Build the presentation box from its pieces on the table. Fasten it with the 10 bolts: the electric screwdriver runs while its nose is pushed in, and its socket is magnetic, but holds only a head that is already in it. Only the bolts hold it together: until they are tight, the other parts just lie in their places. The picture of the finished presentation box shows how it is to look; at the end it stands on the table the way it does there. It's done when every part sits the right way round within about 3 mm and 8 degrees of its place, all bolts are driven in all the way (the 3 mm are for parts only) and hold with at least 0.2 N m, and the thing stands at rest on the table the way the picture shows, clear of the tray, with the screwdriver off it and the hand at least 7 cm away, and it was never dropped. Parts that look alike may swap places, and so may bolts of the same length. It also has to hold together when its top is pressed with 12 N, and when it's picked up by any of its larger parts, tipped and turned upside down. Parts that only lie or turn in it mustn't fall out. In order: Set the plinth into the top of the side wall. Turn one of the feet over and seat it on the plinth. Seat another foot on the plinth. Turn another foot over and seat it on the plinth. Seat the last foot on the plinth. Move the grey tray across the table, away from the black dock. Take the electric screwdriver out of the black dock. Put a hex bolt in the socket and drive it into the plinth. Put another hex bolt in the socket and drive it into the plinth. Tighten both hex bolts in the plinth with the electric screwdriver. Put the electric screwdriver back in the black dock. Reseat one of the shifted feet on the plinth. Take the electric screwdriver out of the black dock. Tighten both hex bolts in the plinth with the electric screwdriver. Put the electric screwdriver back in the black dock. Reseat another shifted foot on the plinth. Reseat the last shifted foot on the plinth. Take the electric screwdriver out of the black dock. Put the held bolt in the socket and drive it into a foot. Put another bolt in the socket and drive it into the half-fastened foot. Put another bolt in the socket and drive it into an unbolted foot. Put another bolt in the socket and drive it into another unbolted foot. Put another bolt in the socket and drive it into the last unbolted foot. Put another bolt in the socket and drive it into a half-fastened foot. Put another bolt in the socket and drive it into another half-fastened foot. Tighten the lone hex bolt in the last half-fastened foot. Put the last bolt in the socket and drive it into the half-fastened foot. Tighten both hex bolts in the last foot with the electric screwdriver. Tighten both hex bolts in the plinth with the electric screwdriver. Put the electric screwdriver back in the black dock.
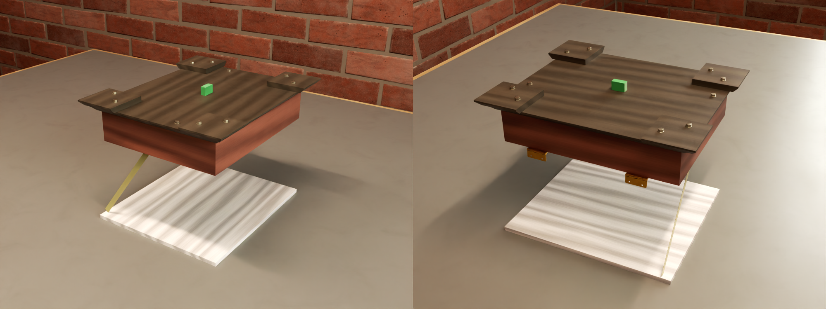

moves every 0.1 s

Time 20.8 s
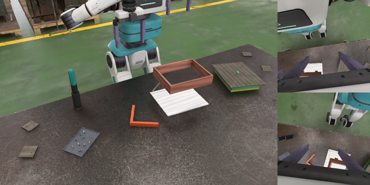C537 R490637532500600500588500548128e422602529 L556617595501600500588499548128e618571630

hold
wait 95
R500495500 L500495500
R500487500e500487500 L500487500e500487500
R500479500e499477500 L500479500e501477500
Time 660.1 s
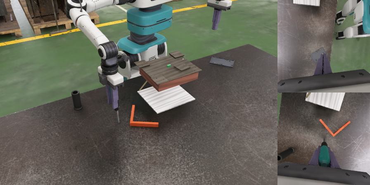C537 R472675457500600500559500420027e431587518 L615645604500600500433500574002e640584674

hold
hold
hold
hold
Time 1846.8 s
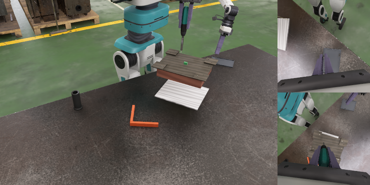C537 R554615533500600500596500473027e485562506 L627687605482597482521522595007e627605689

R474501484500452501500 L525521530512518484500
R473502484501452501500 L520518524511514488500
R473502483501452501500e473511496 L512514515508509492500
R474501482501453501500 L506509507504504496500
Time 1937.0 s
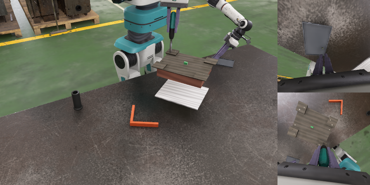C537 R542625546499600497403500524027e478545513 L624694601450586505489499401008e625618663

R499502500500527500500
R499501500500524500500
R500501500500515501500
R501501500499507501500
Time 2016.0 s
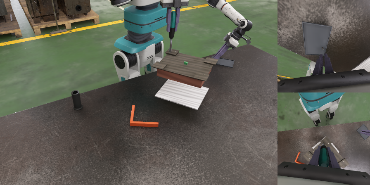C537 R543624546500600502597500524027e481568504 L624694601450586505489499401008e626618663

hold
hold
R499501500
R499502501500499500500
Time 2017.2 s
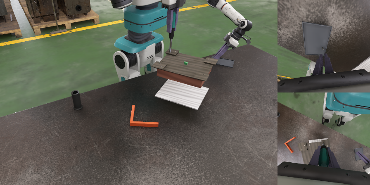C537 R542625547499600501566500576027e482570503 L624694601450586505489499401008e625618663

R500501499500475501500
R500501500500475500500e502501500
R500501500500475500500
R500499500500475500500
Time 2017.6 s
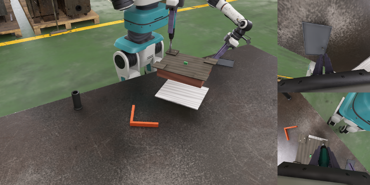C537 R542625547498600501532500595027e483571503 L624694601450586505489499401008e625618663

R500499500500479500500
R499499499500484500500
R499499499500491500500
hold
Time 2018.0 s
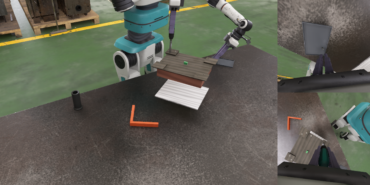C537 R542625546498600500508500600027e483573503 L624694601450586505489499401008e625618663

hold
hold
hold
hold
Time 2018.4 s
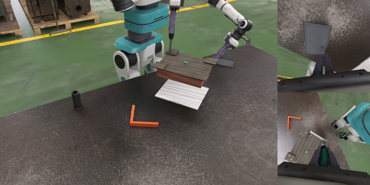C537 R542625546498600500508500600027e483573503 L624694601450586505489499401008e625618663

hold
hold
hold
hold
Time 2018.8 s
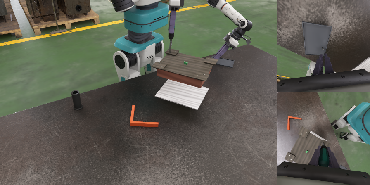C537 R542625546498600500508500600027e483573503 L624694601450586505489499401008e625618663

R500499500500503501500
R500499501500522501500
R500500502500542500500e496492501
R500499502500550500500
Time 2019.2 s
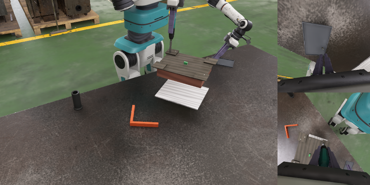C537 R542625547497600501540500592027e483571503 L624694601450586505489499401008e625618663

R501499502500552500500
R501499501500552500500
R501499501500552500500e494491501
R501499501501552500500
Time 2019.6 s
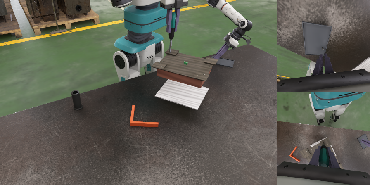C537 R542625547499600502593500536027e481568504 L624694601450586505489499401008e626618663

R501499501500552500500
R501499500500552500500
R501499500500552500500e495490502
R501499499500552500500
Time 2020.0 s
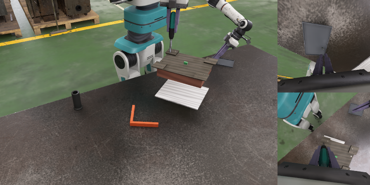C537 R543625547501600502591500458027e479565504 L624694601450586505489499401008e626618663

R501499499500552500500
R501499499500552500500
R501499499499552500500e498488503
R500499499499552500500
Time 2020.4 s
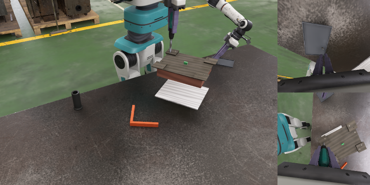C537 R543625546502600501533500406027e478561505 L624694601450586505489499401008e626618663

R500500498499552500500
R500500497500552500500
R500500497500552500500e499488504
R499499498499552500500
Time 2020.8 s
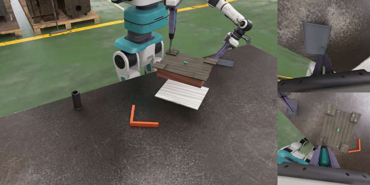C537 R543625545502600499456501410027e478557507 L624694601450586505489499401008e626618663

R499499499499552500500
R499499499499552500500
R499499499499552500500e501487506
R499499499500552500500
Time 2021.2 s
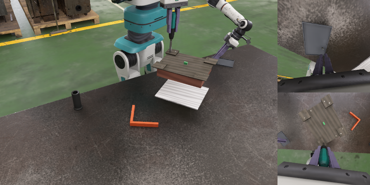C537 R542625545501600497405500469027e478552509 L624694601450586505489499401008e625618663

R499499499500552500500
R499499499499552500500e500487506
R499499499499549500500
R499499499499530500500
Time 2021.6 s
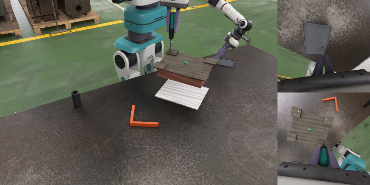C537 R542625546499600498411500545027e477547511 L624694601450586505489499401008e625618663

R500499499499510500500
hold
hold
hold
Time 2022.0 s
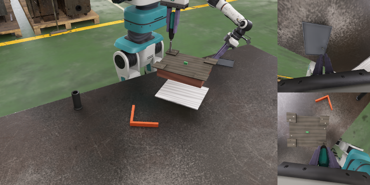C537 R542625546499600498415500553027e477547511 L624694601450586505489499401008e625618663

hold
hold
hold
hold
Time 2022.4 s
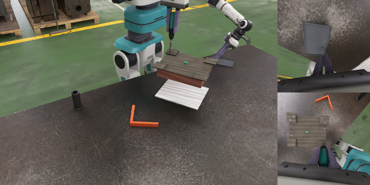C537 R542625546499600498415500553027e477547511 L624694601450586505489499401008e625618663

hold
R500498499
R499496499
R500494499
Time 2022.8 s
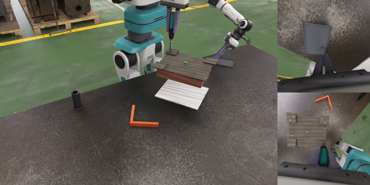C537 R542625545499600498415500553027e477547511 L624694601450586505489499401008e625618663

R500494500
R501494501500492500500
R500496501500479501500
R500499500500467501500
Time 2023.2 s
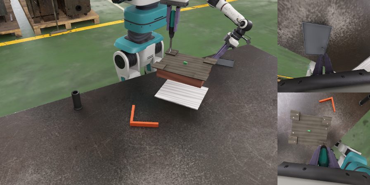C537 R542623545498600497408500539027e478547511 L624694601450586505489499401008e625618663

R501500500501458501500e501508496
R501499501502453501500
R501499501502452501500
R501499500501452501500
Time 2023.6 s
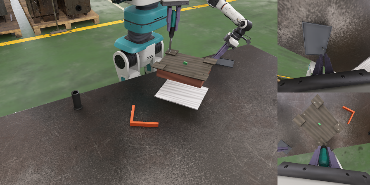C537 R542623545498600498404498472027e479552509 L624694601450586505489499401008e626618663

R500500500501452500500e502507497
R500500501501452500500
R500499501501452500500
R501499501501452501500
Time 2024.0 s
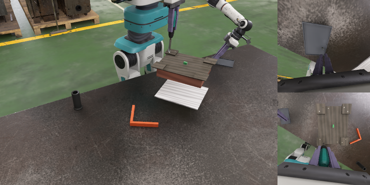C537 R542623545499600499448498415027e479556507 L624694601450586505489499401008e625618663

R501499500501452501500
R501499500501452501500e502507498
R500500500501452501500
R500500500501452500500
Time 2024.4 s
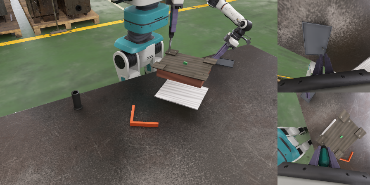C537 R543623545498600499519499402027e481560506 L624694601450586505489499401008e626618663

R501499500502452500500e502507497
R500499500501452501500
R501499501501451501500
R501500501501451501500
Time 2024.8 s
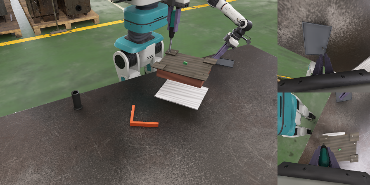C537 R543623545498600500581501441027e482564505 L624694601450586505489499401008e625618663

R501499500501452500500e503506499
R501499501501452500500
R500499501501452500500
R501499500502452500500
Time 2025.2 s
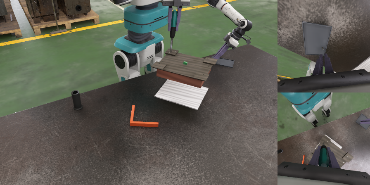C537 R544623546498600500599502511027e483567504 L624694601450586505489499401008e625618663

R501499500501452501500e503506499
R501499500501452501500
R501499501501452500500
R500499500501452500500e503506499
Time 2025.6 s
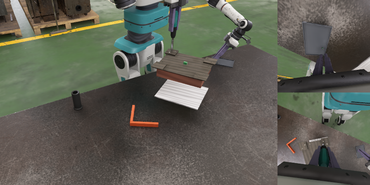C537 R544623546497600500566502575027e485571504 L624694601450586505489499401008e626618663

R500500500501452500500
R501500501501457500500
R501500501501469500500
R501499500500483500500e501499500
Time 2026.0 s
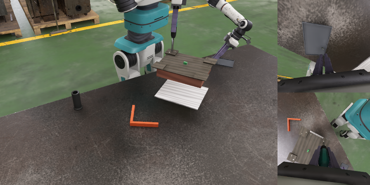C537 R544623546497600500510500599027e487574503 L624694601450586505489499401008e626618663

R501499500500493500500
hold
R500500500
hold
R499500500
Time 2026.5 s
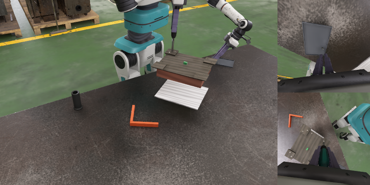C537 R545623546497600500504500600027e487573503 L624694601450586505489499401008e625618663

hold
R500500501
hold
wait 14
R499499499
